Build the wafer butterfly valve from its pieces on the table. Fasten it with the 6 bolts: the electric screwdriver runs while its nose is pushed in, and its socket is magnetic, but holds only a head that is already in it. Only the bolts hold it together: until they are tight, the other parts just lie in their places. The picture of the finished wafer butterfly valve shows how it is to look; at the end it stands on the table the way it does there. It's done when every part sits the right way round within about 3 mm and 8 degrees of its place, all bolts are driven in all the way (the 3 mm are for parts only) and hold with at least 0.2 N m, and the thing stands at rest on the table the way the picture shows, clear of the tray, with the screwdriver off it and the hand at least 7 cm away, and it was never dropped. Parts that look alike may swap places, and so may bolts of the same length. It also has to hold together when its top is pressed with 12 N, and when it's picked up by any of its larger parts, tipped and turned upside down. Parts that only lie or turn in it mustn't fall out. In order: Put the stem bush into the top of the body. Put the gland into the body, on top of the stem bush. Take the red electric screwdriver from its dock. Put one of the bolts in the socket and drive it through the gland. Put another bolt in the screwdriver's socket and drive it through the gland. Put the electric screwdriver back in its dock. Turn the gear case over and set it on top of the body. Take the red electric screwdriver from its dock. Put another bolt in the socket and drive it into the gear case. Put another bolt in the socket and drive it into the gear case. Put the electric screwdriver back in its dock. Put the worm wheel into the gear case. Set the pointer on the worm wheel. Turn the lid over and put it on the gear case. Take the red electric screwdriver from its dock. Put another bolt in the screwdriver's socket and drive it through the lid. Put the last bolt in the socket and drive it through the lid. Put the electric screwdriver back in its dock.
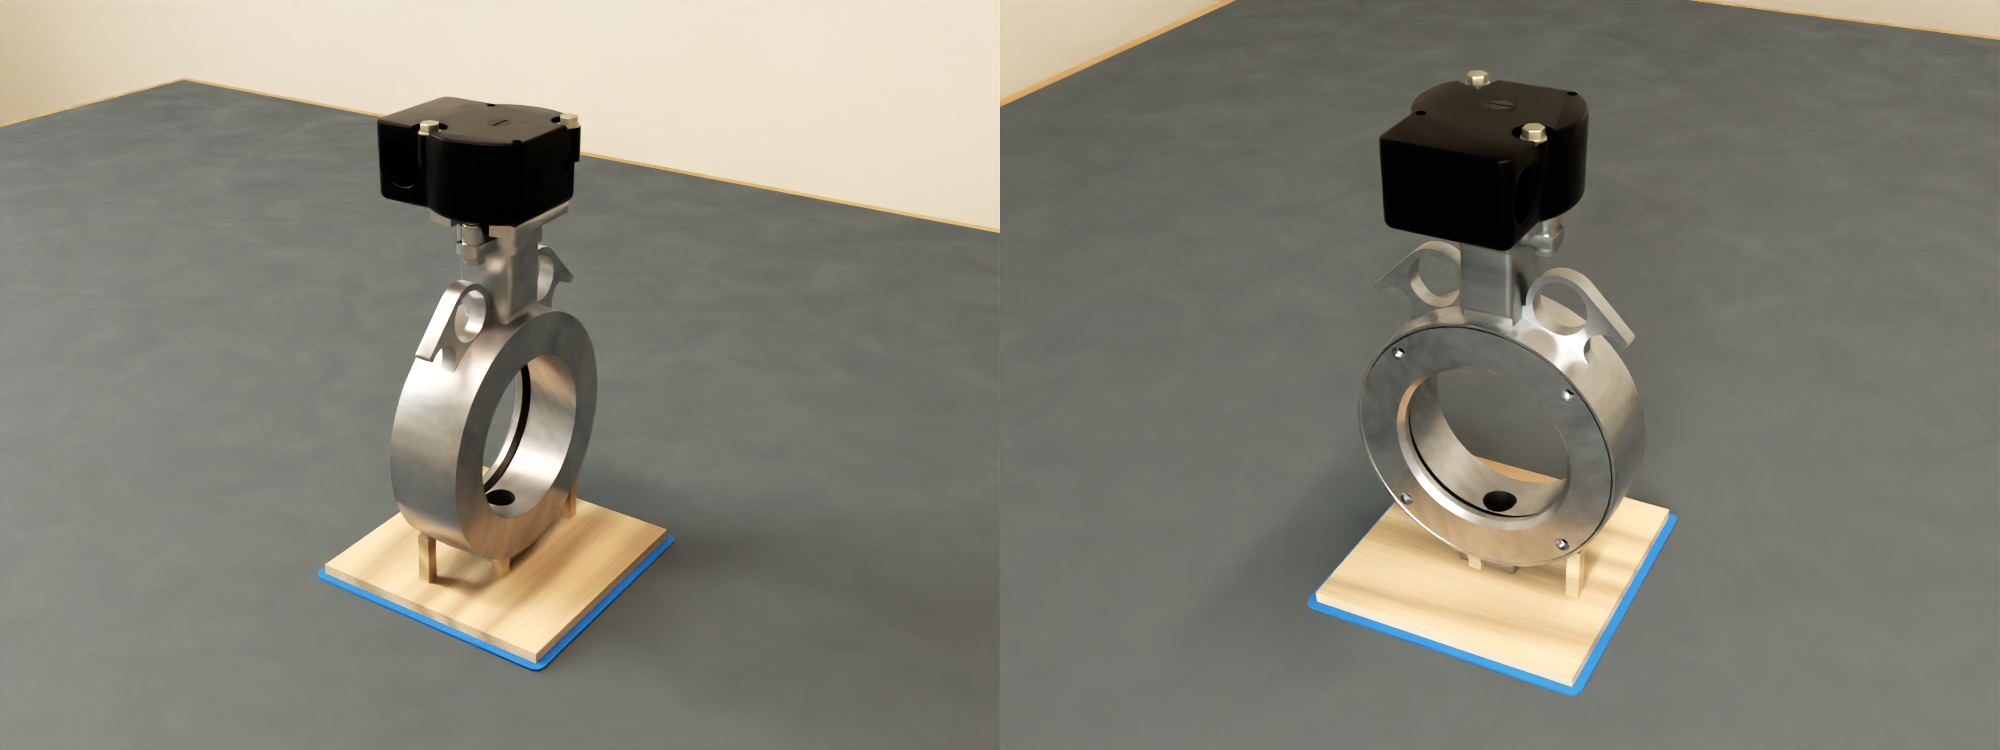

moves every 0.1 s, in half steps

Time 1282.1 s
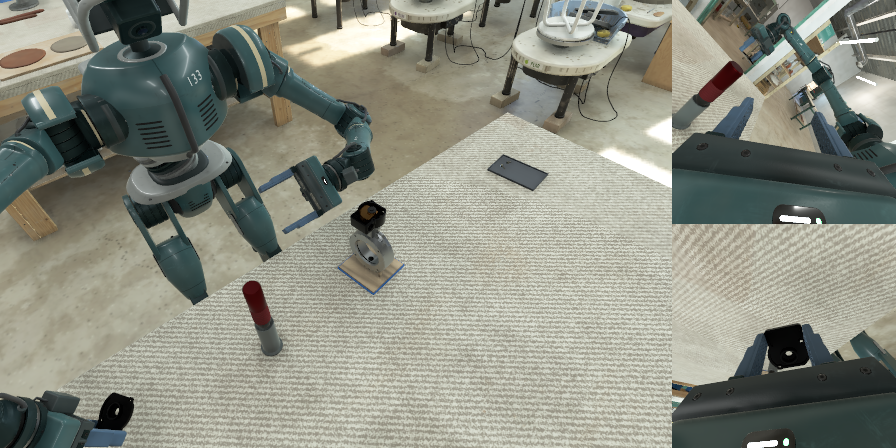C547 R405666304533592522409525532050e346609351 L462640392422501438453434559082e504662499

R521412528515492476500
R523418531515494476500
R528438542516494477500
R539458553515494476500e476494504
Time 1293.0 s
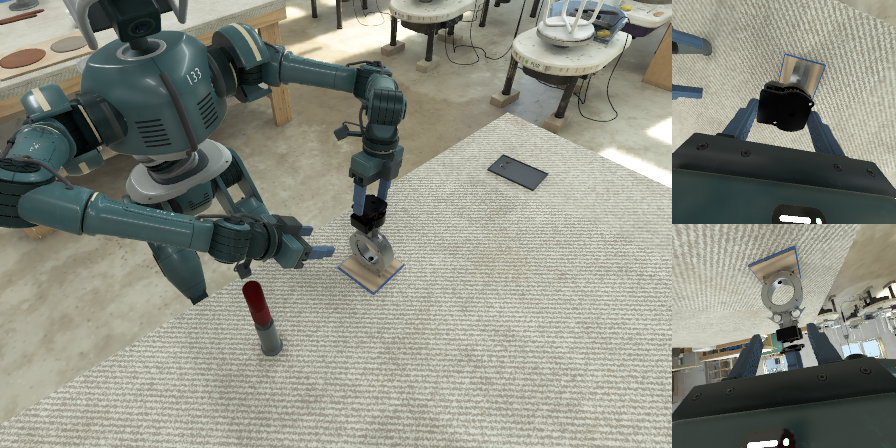C547 R486659389563563546439503579062e383594360 L511656409487598486567519572068e517627486

hold
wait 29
L499500498
L499502498499500498500
L500506500
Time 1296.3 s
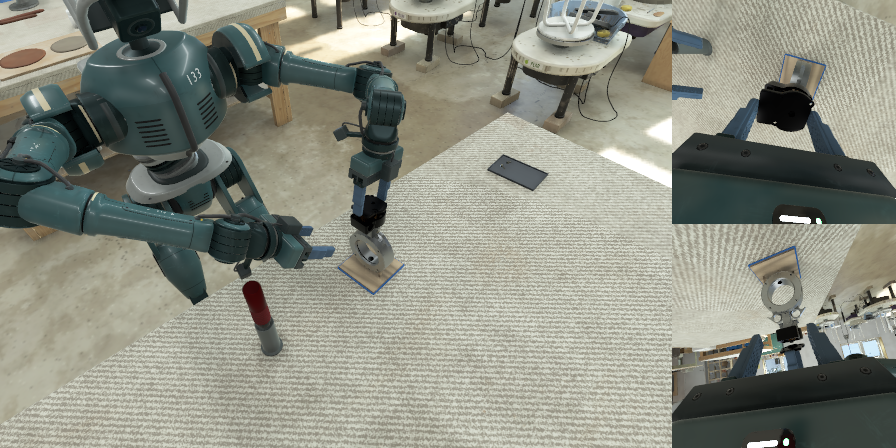C547 R486659389563563546439503579062e383594360 L510656409488598486567519572068e517627486

L501508502
L502508499
L502508499
L500508500
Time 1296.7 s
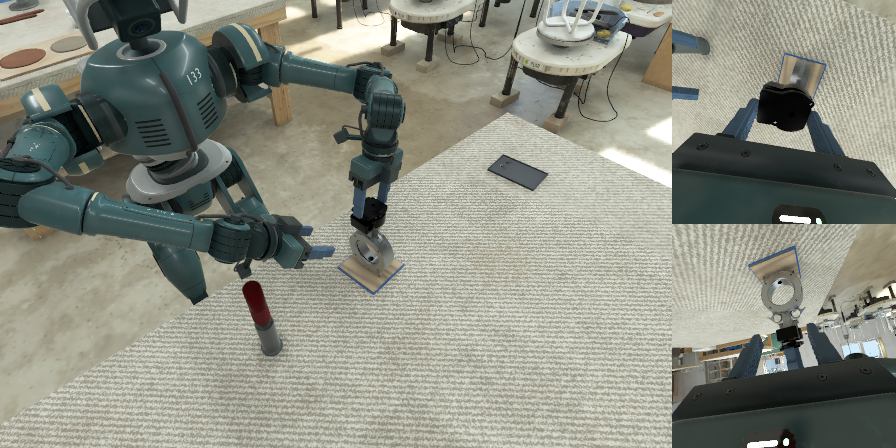C547 R486659389563563546439503579062e383594360 L511658409488598486567518572068e517628487

hold
L500502500
L500502500
L499504498502498499500
L499504498503498497500
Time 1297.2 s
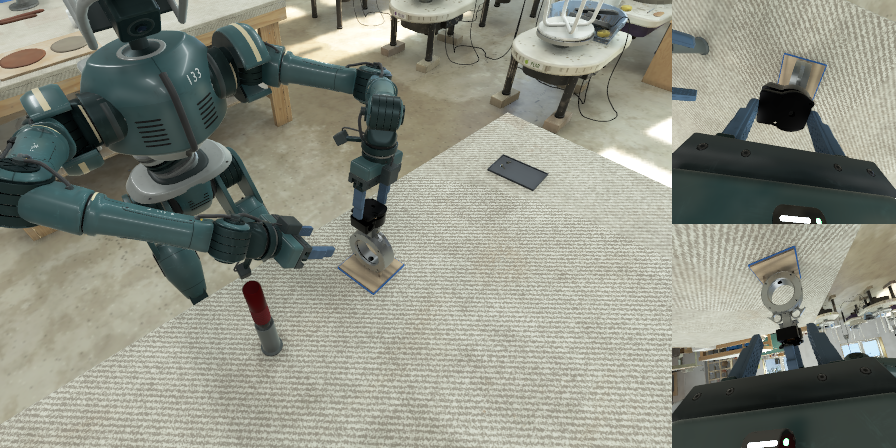C547 R486659389563563546439503579062e383594360 L510659409488598486567518572068e517628487

L497504499505500496500
L497504499507500495500
L499504498507500495500
L499504498508500492500e500486489
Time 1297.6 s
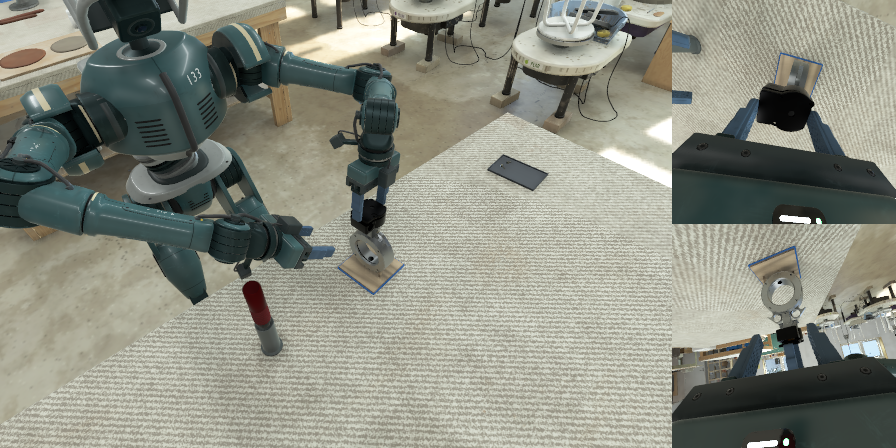C547 R486659389563563546439503579062e383594360 L510659409492599491567512573068e516628484

L499504498508500492500
L500506500509500491500e500482489
L500506500509500491500
L502506499508500492500e500486489
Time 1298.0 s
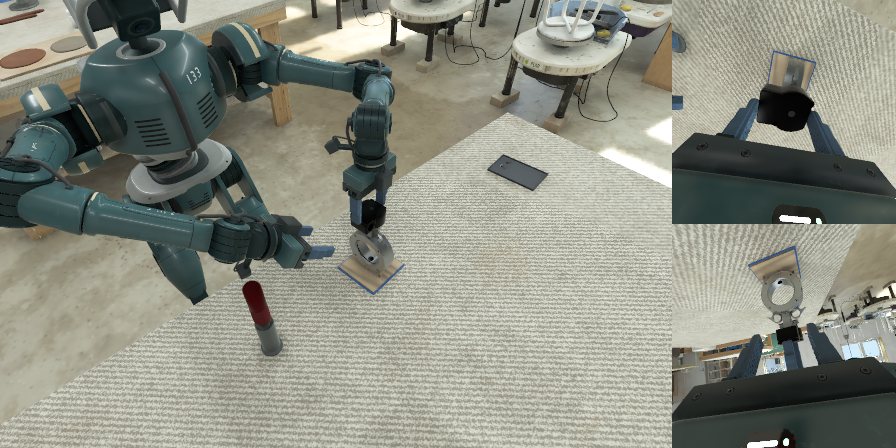C547 R486659389563563546439503579062e383594360 L510660409499600498568502573068e516624481

L503504501505500496500
R500500500
hold
hold
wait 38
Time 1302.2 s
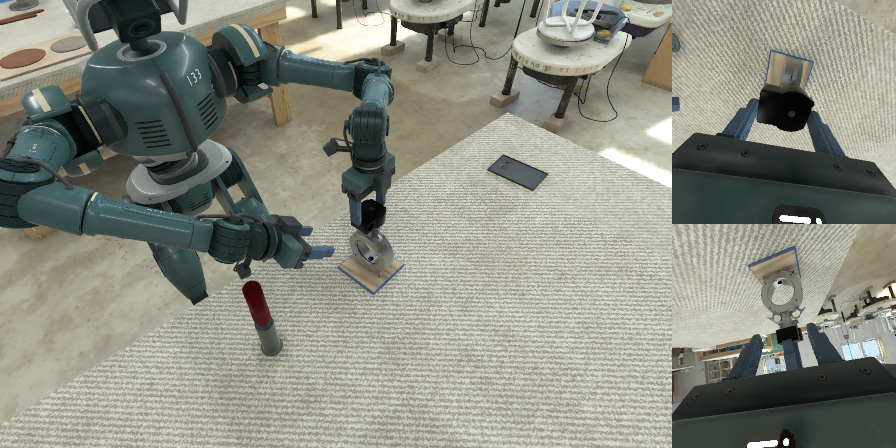C547 R486659389563563546439503579062e382595360 L510660409501600500568500573068e516623481

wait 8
L501504502501500497514
R497496497 L501504502501500497511
R490492493 L502502499
R477484484495498502500 L499492498
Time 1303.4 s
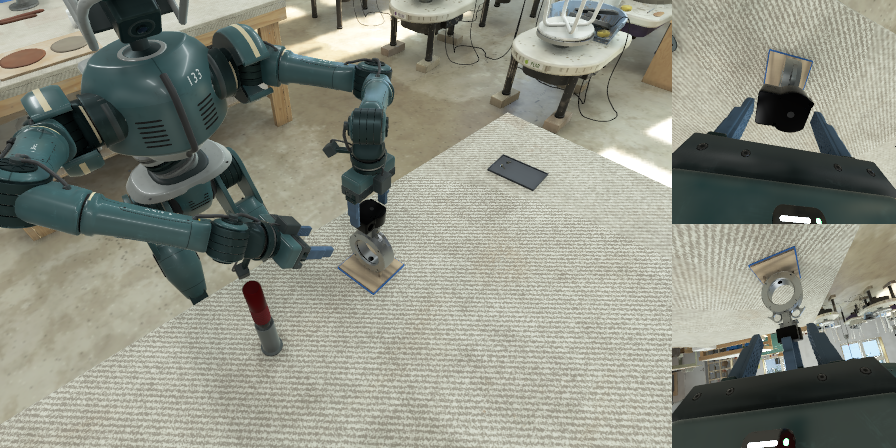C547 R485658388563563546439503579062e381594360 L510661409502600500568499573079e516623481

R464476472489496505500 L499484498e502482499
R448470462481494506500e463448505 L497474499499498503500e503470503
R436468454472492510504 L496464502498494505500e502466505
R432470449468490512500e454442510 L487464501492486512500
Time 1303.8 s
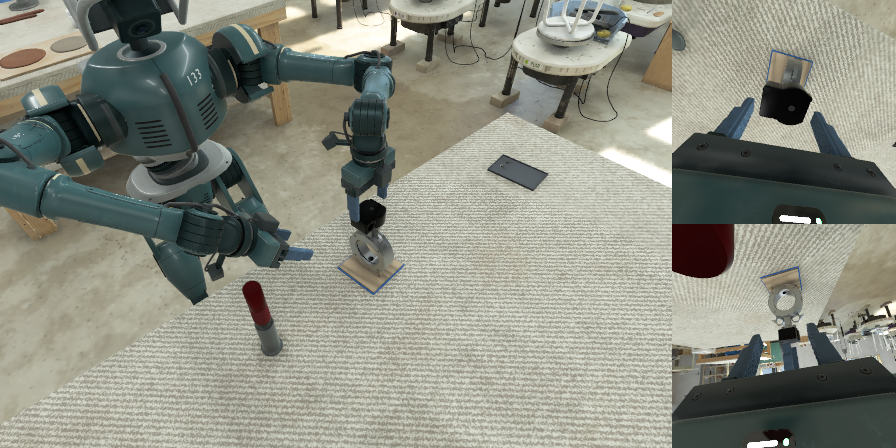C547 R474651380558572539435511576063e373583361 L510655409500600499567501575079e516617481

R428480447468488512500e445472500 L479474498486476522500
R427490443466488513497e443488495 L472478497483468530500
R426496441467486515500e444498492 L470482500480464535500
R423502440467486515500e442508488 L469484503482462539500
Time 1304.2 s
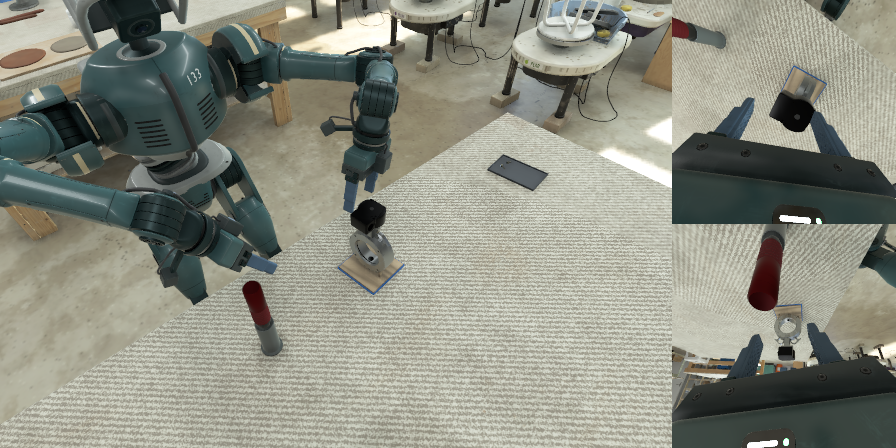C547 R458649368547585524427522565063e361579360 L504650408481597485546523586079e518619488

R420504439467486515500e440514487 L470482500486462541500
R420502439466486513500e438520488 L468480497487464545500
R419502440466484513500 L468480497488464547500
R419500442469484514504e444514497 L469480499492466545500
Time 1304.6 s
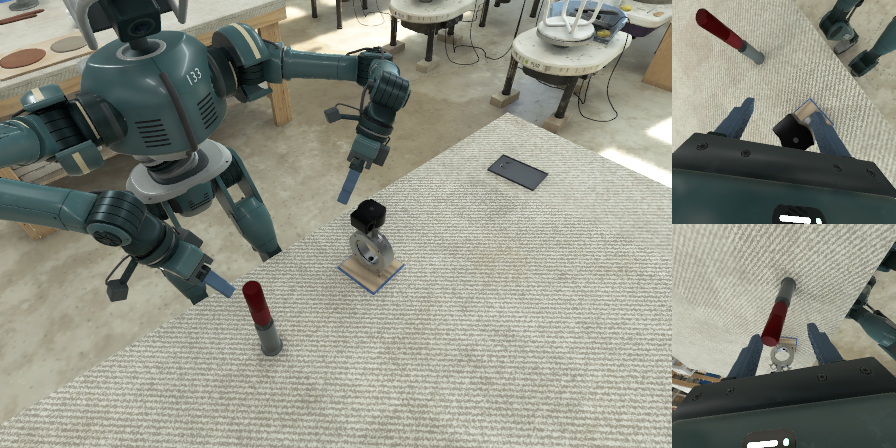C547 R440650355537593506418530549063e347582358 L496646408457584466508541591079e518624497

R421498441470484516500 L470478500492470547500
R422498438470482516500e449516503 L470478500494472551500
R421498436472480515497e444526503 L471480500497474552500
R421498436472482515500 L471478500499476553500e495514537
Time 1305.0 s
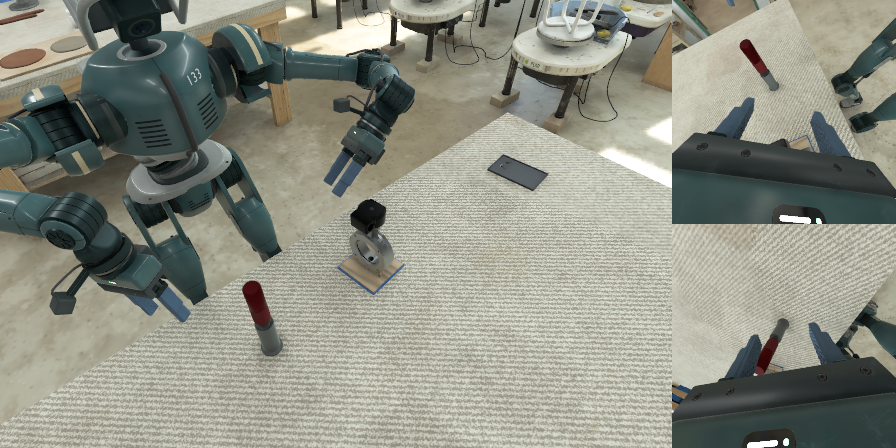C547 R422649341527596489409530531065e334586359 L490641408439562451472540587079e518628506

R422502438472482515500e445528505 L470476502500478555500
R421502441473480514500 L472476506502480554500
R421502441474480516500 L473476503503484556500
R424498442474480516500 L473476503503488556500
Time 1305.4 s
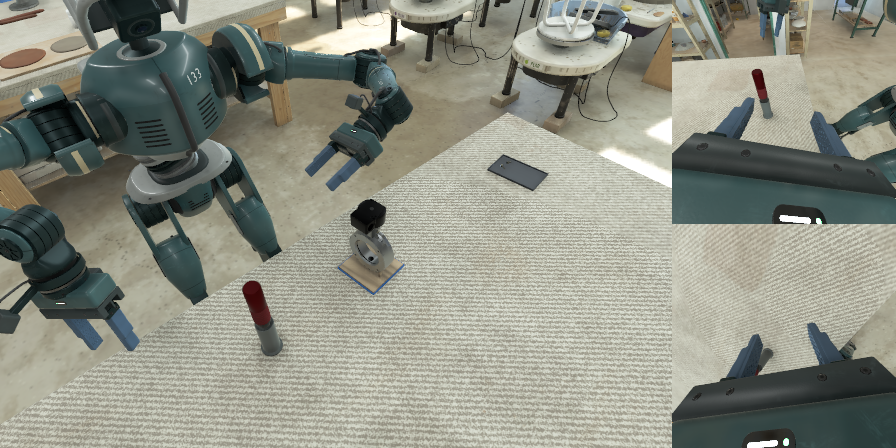C547 R404650327520594473403524511064e322592361 L483635408426534441445521581079e516632514

R427498443476480515500e451538513 L476478504504490553500
R425496444478480514505 L484482503503494542500
R424494446479480516500 L490488502501496528500
R426492447480480515497 L495494502499498513500
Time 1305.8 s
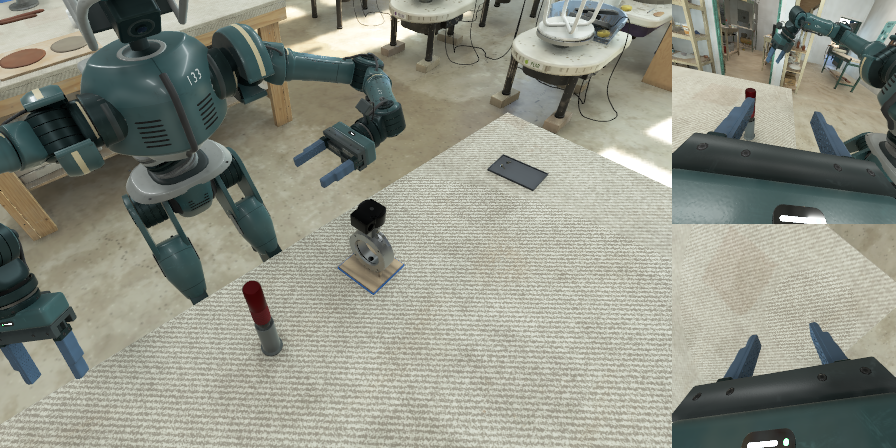C547 R387649315515590459401513492069e311600364 L479630409423511438437500578079e514636517

R431492448480480515500 L498500501500500504500
R446492458485484511500
R464494472491490509500
R481496487493494505500 L500500500
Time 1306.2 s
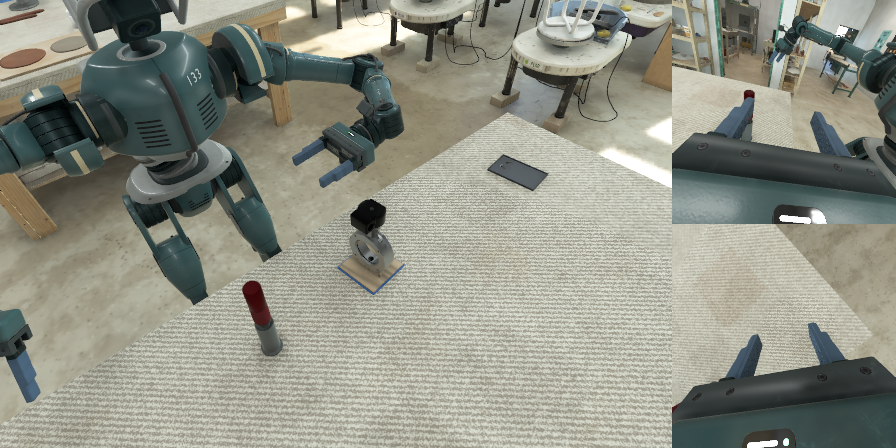C547 R374647306513586451402503479066e304605368 L479630409422510438437498578079e514636517

R494498496
hold
hold
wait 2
B500502500
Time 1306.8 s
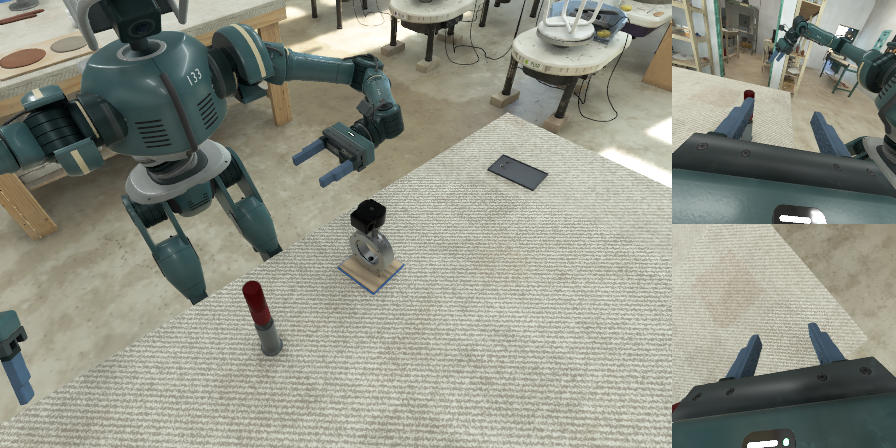C547 R374647305513586451403502478066e303606369 L479630409422510438437499578079e514636517

B500505500
L501500502 B500509500
B500512500
B500515500
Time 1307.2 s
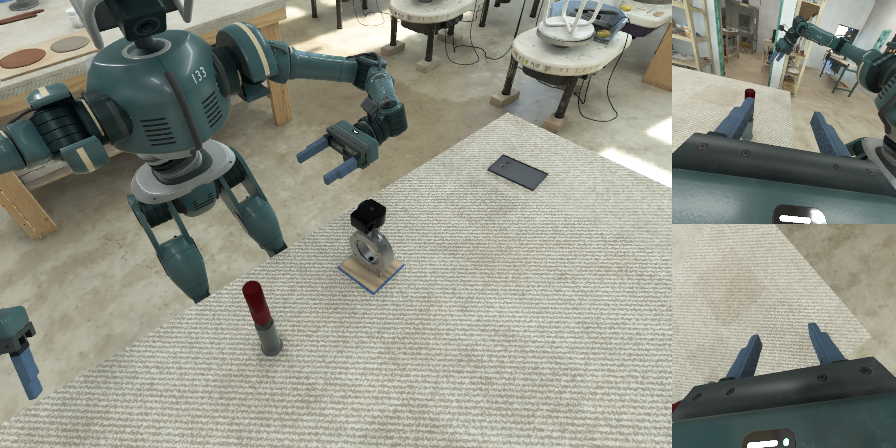C547 R376647307513586451403502478066e306606371 L482630411422510438437499578079e517636520

B500518500
B500521499
B500523499
B500525500
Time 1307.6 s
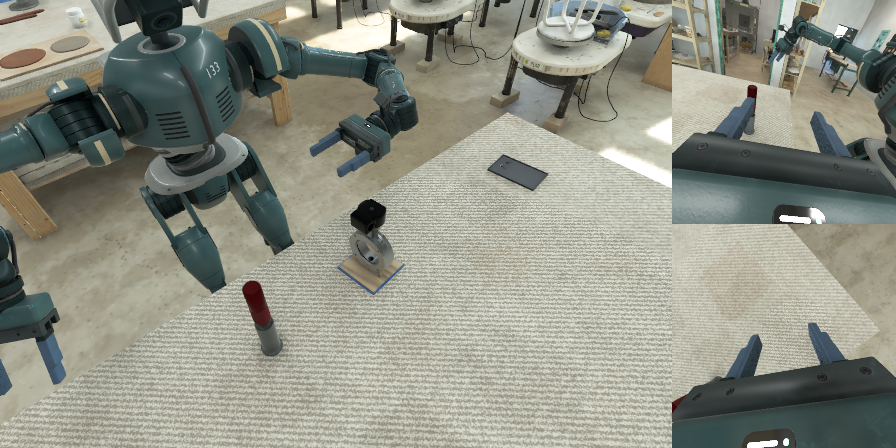C547 R383647313513586451403502478066e313606377 L489630417422510438437499578079e524636525

B500528500
B500530500
B500532499
B500534499
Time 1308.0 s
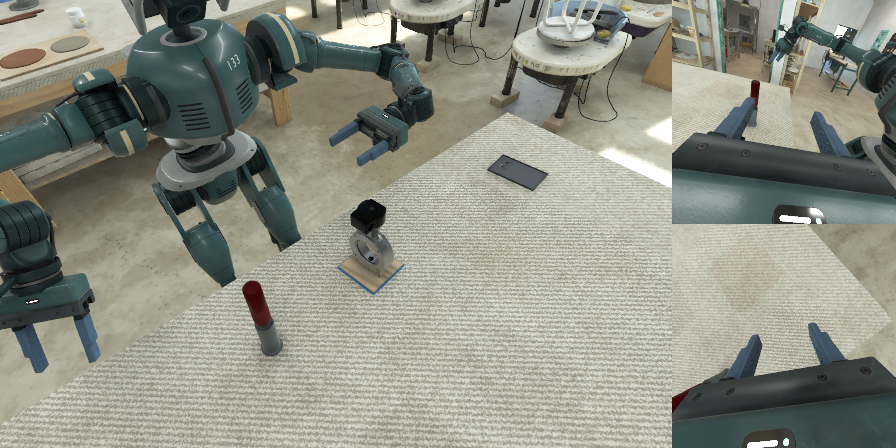C547 R393647321513586451403502478066e323606385 L499630425422510438437499578079e534636533

B501535500
B501536500
B500537499
B500538499
